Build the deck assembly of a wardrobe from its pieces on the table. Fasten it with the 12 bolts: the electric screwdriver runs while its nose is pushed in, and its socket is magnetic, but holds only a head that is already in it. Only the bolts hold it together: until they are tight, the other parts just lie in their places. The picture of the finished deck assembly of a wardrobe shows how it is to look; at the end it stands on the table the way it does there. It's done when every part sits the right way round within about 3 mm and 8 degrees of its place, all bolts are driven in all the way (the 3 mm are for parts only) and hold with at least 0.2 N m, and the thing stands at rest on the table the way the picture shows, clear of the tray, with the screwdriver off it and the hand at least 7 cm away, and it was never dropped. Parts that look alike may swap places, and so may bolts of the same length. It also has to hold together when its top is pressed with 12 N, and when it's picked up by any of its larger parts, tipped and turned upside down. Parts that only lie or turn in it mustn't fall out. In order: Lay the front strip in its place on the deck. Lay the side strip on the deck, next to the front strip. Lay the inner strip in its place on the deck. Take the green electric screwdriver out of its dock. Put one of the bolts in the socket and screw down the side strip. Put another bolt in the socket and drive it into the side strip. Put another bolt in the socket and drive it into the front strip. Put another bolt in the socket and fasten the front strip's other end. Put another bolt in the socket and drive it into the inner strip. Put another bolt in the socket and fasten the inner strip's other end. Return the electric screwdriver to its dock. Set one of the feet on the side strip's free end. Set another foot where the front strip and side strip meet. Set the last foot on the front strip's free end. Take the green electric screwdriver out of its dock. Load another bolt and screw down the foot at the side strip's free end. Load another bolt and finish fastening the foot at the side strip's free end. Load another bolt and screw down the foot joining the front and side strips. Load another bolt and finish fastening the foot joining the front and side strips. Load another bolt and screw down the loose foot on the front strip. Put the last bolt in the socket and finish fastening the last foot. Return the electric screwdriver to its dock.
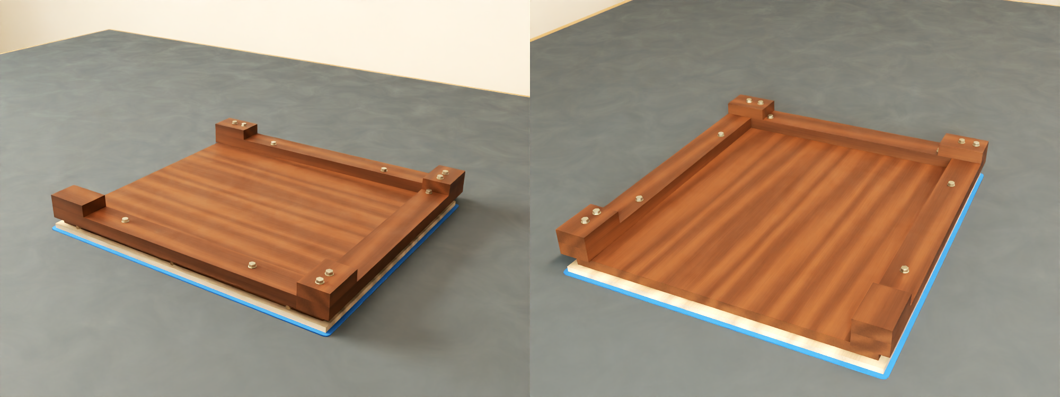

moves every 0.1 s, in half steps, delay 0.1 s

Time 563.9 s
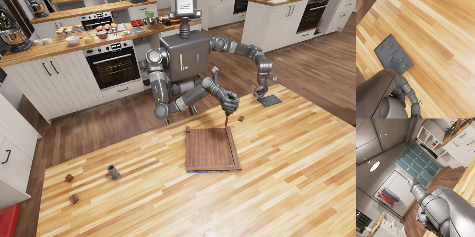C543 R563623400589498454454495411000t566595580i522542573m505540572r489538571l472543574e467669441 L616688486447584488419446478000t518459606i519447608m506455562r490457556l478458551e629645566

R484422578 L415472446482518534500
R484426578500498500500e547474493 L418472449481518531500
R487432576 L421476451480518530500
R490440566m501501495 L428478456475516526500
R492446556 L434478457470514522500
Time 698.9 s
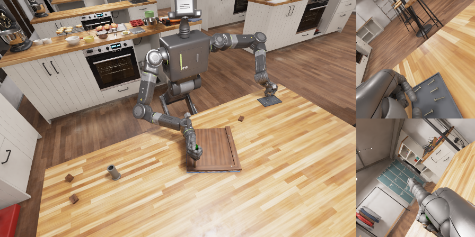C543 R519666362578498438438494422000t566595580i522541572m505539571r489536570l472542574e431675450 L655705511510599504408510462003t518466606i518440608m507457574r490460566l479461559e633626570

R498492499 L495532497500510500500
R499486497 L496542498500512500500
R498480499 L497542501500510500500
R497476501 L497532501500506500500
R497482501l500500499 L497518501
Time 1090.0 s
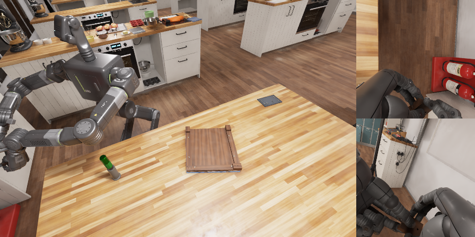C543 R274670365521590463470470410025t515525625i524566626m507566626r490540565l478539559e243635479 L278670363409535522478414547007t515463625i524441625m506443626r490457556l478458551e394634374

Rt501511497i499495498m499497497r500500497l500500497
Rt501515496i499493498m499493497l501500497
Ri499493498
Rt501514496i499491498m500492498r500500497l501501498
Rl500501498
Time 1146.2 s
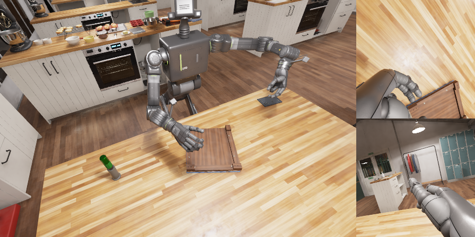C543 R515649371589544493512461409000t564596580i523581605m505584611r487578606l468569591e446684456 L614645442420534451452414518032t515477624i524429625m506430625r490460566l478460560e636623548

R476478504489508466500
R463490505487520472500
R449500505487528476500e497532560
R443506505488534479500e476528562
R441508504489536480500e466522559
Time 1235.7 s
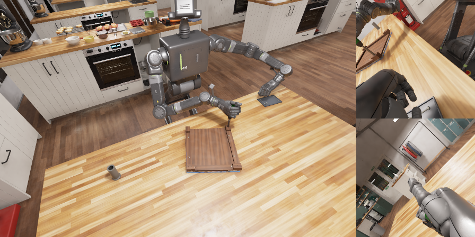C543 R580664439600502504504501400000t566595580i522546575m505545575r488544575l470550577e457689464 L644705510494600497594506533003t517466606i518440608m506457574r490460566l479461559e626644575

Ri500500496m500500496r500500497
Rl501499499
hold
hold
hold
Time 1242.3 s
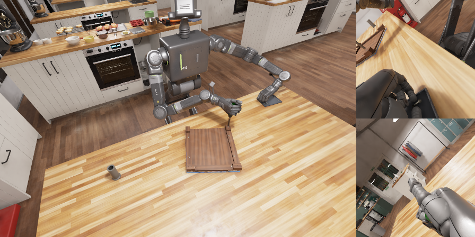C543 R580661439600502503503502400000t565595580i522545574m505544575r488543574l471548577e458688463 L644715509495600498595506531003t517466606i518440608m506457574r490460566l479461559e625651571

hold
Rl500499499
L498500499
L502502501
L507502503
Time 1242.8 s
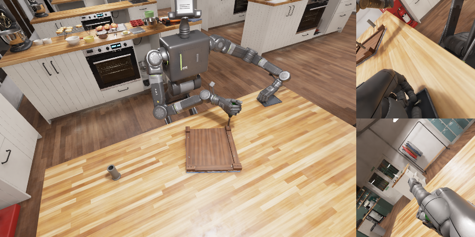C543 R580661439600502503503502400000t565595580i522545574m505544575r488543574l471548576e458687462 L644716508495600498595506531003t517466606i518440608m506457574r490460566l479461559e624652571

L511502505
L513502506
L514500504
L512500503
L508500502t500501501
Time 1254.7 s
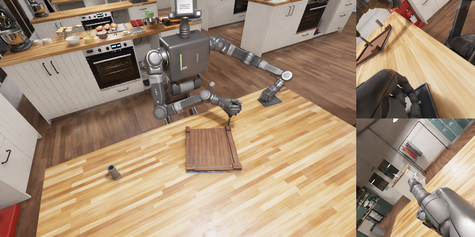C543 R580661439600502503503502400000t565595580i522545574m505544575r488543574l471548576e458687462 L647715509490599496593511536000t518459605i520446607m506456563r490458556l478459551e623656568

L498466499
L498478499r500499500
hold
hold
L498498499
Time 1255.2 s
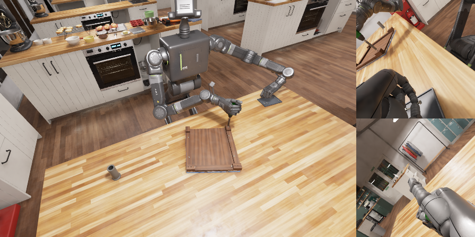C543 R580661439600502503503502400000t565595580i522545574m505544575r488543574l471548576e458687462 L647709509490599496593511535000t518459605i520446607m506455563r490457556l478459551e624654570

hold
hold
hold
hold
hold
hold
hold
hold
hold
hold
hold
hold
Lt501496498
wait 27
R498492499 L496492498502500501500
R498484499 L492486494
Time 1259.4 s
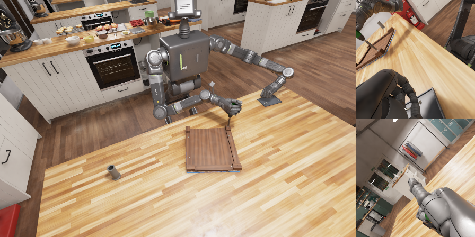C543 R580661439600502503503502400000t565595580i522545574m505544575r488543574l471548576e458687462 L647709509490599495593511535000t518459605i520446607m506455563r490457556l478459551e624654570

R497470497500502500500 L483478485506498505500
R494456493499506502500 L473472477511496509500
R488438488499510502500 L459468464517494515500
R483422485499512502500 L447466452520492518500e506506463
R477410483500516500500 L435468444524490524500e509502456
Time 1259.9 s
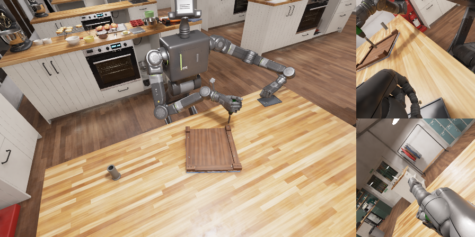C543 R579653438600502500500501400000t565595580i522545574m505544575r488543574l471548576e460685459 L643704505485599502591513538000t518459605i520446607m506455563r490457556l478459551e624654567

R476402480500518500500r500500497 L429468439528490526500e510502450
R475400478500520500500 L425470437531488528500e508504444
R475398478499522502500 L424470434531488528500
R473398477499524502500 L424470434530488527500
R472398479500522500500l500499498 L423472434529488529500t501495498e489522438
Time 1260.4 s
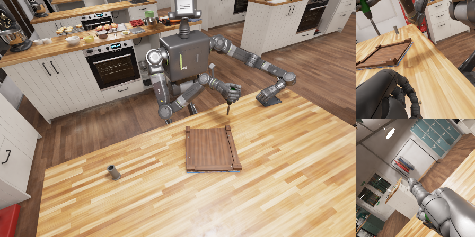C543 R574631432599502485485501401000t565595580i522545574m505544575r488543574l471548576e470680453 L625697491464590522584521550000t518459605i520446607m506455563r490457556l478459551e626655554

R475400478500522500500 L421472433529488529500e494512442
R477406478500520500500e558444469 L424474436530488527500
R480418482500518500500e546434457 L425474439530488527500
R483430485500516500500r500500497e529430452 L425472439530488527500
R485448489500512500500 L425474437529488529500
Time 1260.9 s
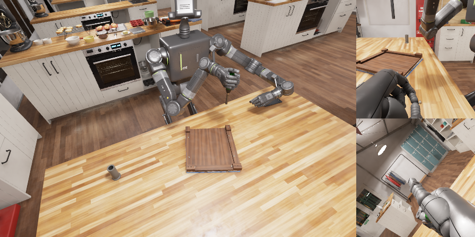C543 R568609426595502469469502405000t565595580i522545574m505544575r488543574l471547576e483668447 L607690476442572538573525563000t518459605i520446607m506455563r490457556l478459551e623660540

R488462492499508502500 L425476437529488529500
R493480497501504503500 L425478437531488528500
L425476437530488527500
L424476436530488527500
L423476438530488527500
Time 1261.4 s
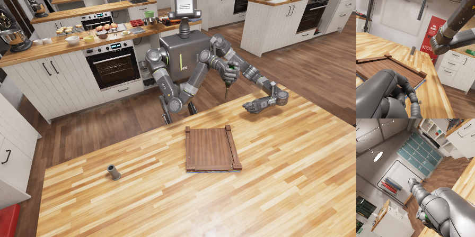C543 R566602424593502463463502407000t565595580i522545574m505544574r488542574l471547576e487660442 L589684461424546547561523576000t518459605i520446607m506455563r490457556l478459551e616666528

L423474438530490527500e467518461
L426474442530488527500
R497496503 L424474441530488527500
L421478442531488528500
L421478442530488527500
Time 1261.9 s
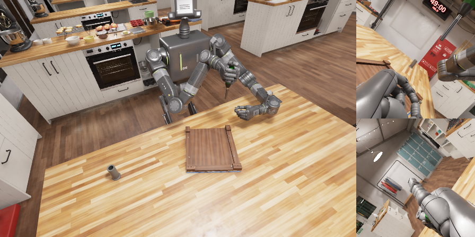C543 R566602424593502463463502407000t565595580i522545574m505544574r488542574l471547576e487661442 L570677447413515547549515586000t518459605i520446607m506455563r490457556l478459551e608671519

L425478443528488526500
L434480452523490522500
L444484459520492518500
L461490471516494514500
L473490481511494509500
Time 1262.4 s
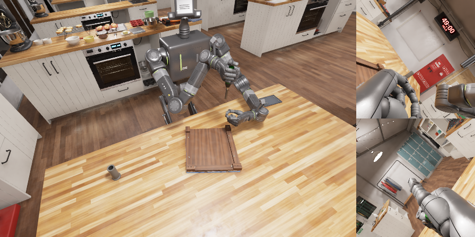C543 R566601424593502463463502407000t565595580i522545574m505544574r488542574l471547576e487660442 L554672434410488541541504591000t518459605i520446607m506455563r490457556l478459551e598676512

L486494492
L493494497
L497498501500500500500
L497498501
hold
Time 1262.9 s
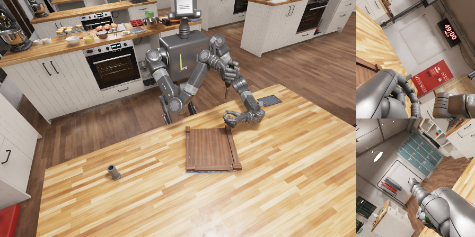C543 R566601424593502463463502407000t565595580i522545574m505544574r488542574l471547576e487660442 L550671431409482538538501592000t518459605i520446607m506455563r490457556l478459551e595677512

hold
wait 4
Lt502496497
hold
hold
Lt501495498
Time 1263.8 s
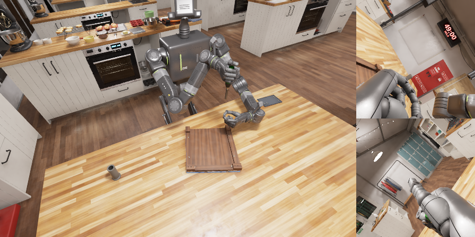C543 R566601424593502463463502407000t565595580i522545574m505544574r488542574l471547576e487661442 L550671431409482538538501592000t519459605i520447607m506455563r490457556l478459551e595677512

Li500505498
hold
hold
hold
Lt500495497
hold
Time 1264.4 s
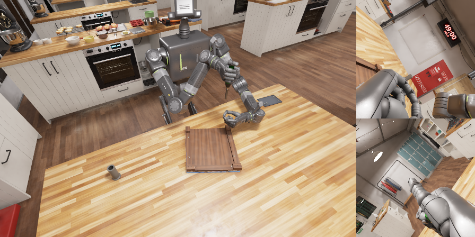C543 R566601424593502463463502407000t565595580i522545574m505544574r488542574l471547576e487661442 L550671431409482538538501592000t519459606i519447607m506455563r490457556l478459551e595677512

hold
hold
hold
Li501505497
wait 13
Lt499495497
hold
hold
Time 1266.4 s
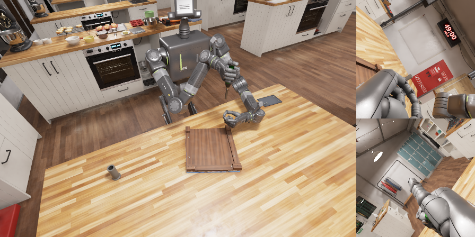C543 R566601424593502463463502407000t565595580i522545574m505544574r488542574l471547576e487661442 L550671431409482538538501592000t519459606i519447607m506455563r490457556l478459551e595677512

hold
hold
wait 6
R497498501e496496494
R497502501500504500500e497492492
R497508501500510500500e497490492
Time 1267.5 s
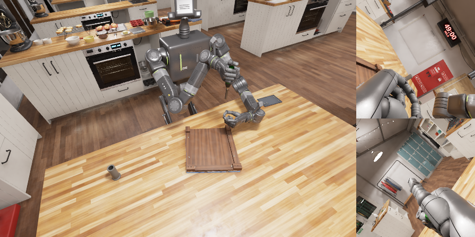C543 R566601424593502463463502407000t565595580i522545574m505544574r488542574l471547576e487660442 L550671431409482538538501592000t519459605i519447607m506455563r490457556l478459551e595677512

R496520498500520500500
R494532495500528500500e503496499
R491544491499532502500
R490548489497536501500e503496497
R490552489499536502500e506492496
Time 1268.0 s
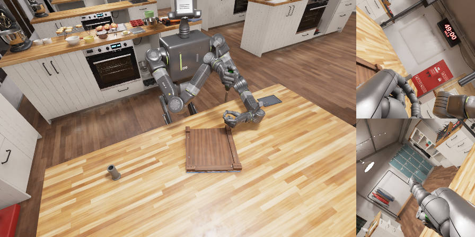C543 R565608423585501448448501415000t565595580i522545574m505544574r488542574l471547576e487659441 L550671431409482538538501592000t519459605i519447607m506455563r490457556l478459551e595677512

R492550490497532501500e504486491
R491546491500524500500
R493542492500516500500e498506504
R495530497502510501500
R497518501
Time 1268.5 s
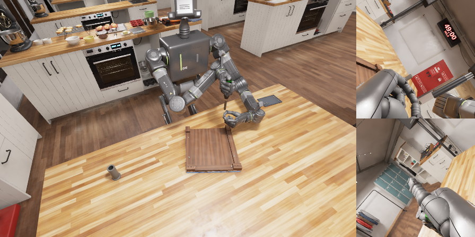C543 R563620419571500430430500429000t565595580i522545574m505544574r488542574l471547576e487659441 L550671431409482538538501592000t519459605i519447607m506455563r490457556l478459551e595677512

R497508503
hold
L497496501
hold
hold
hold
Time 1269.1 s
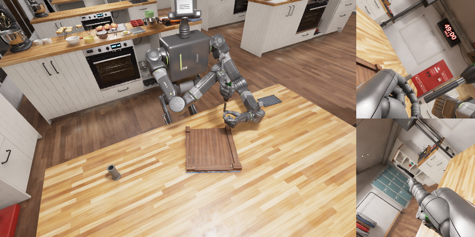C543 R563623419570501428428500430000t565595580i522545574m505544574r488542574l471547576e487660442 L550671431409482538538501592000t519459605i519447607m506455563r490457556l478459551e595677512

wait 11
Lt499495497
hold
hold
hold
hold
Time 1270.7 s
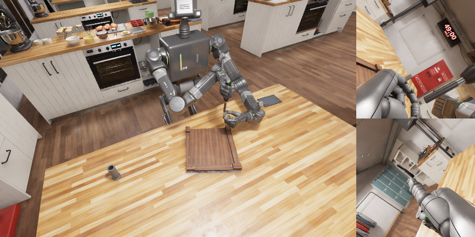C543 R563623419570501428428500430000t565595580i522545574m505544574r488542574l471547576e487660442 L550671431409482538538501592000t518459605i519447607m506455563r490457556l478459551e595677512

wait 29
R497500501
R497504501e497514507
R497506501
R497504501
R497500501
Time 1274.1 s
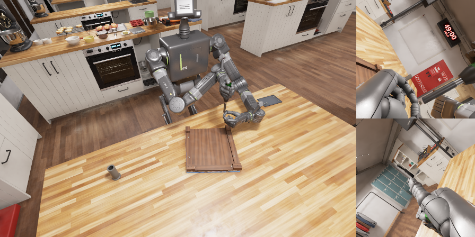C543 R563624419570501428428500430000t565595580i522545574m505544574r488542574l471547576e487662443 L550671431409482538538501592000t518459605i519447607m506455563r490457556l478459551e595677512

R497502501
R497502501
R497502501
R497502501
R497502501e498514510
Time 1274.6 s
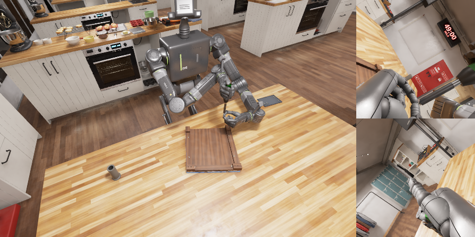C543 R563625419570501428428500430000t565595580i522545574m505544574r488542574l471547576e487662443 L550671431409482538538501592000t517459605i519447607m506455563r490457556l478459551e595677512

Lt501495497
hold
hold
hold
hold
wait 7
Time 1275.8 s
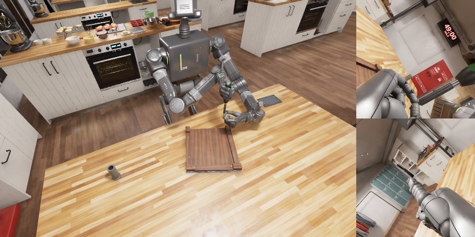C543 R563625419570501428428500430000t566595580i522545574m505544574r488542574l471547576e487664445 L550671431409482538538501592000t517459605i519446607m506455563r490457556l478459551e595677512

hold
hold
hold
hold
hold
hold
hold
hold
hold
Lt502495497
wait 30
R497496503
R497494503
R497488503e501492494
R497486501
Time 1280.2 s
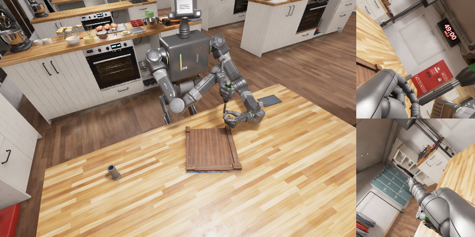C543 R563625419570501428428500430000t565595580i522545574m505544574r488542574l471547576e487664445 L550671431409482538538501592000t518459605i519447607m506455563r490457556l478459551e595677512

R497484501e501486489
R497490501
hold
hold
hold
hold
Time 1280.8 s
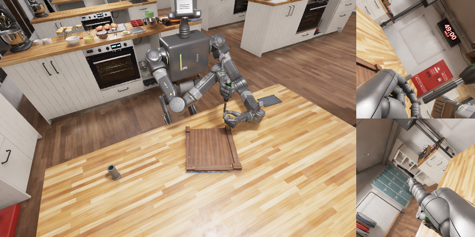C543 R563623419570501428428500430000t565595580i522545574m505544574r488542574l471547576e487662443 L550671431409482538538501592000t518459605i519447607m506455563r490457556l478459551e595677512

hold
R497496501
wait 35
Li501506496
hold
hold
hold
hold
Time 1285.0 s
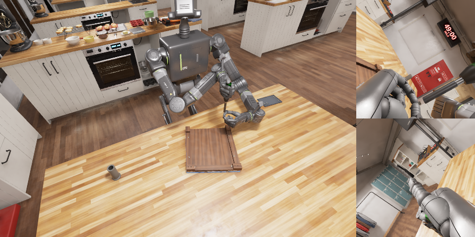C543 R563623419570501428428500430000t565595580i522545574m505544574r488542574l471547576e487662443 L550671431409482538538501592000t518460605i519447607m506455563r490457556l478459551e595677512

hold
hold
R496500500
R496504500
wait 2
R497500503
hold
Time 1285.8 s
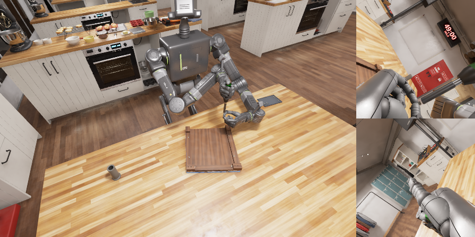C543 R563624419570501428428500430000t565595580i522545574m505544574r488542574l471547576e487662443 L550671431409482538538501592000t518460605i519447607m506455563r490457556l478459551e595677512

R497502503
R497502501e498512508
hold
R497500501
R497498501
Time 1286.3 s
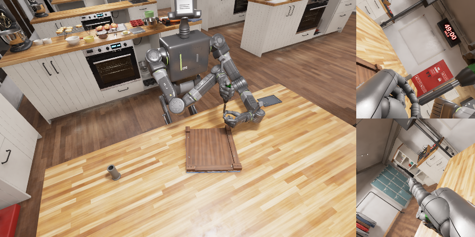C543 R563625419570501428428500430000t565595580i522545574m505544574r488542574l471547576e486664445 L550671431409482538538501592000t518460605i519447607m506455563r490457556l478459551e595677512

R497500501
hold
Lt500495497
hold
hold
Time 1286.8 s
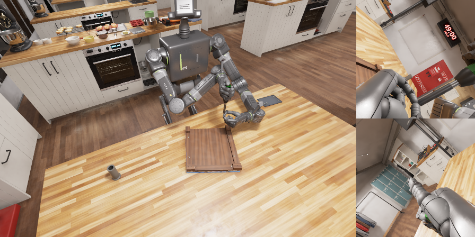C543 R563626419570501428428500430000t565595580i522545574m505544574r488542574l471547576e486664445 L550671431409482538538501592000t518460605i519447607m506455563r490457556l478459551e595677512

hold
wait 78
Lt500498499i501503499
Lt500501500i500499500
hold
Rr500500497 Lt500502500i499498500
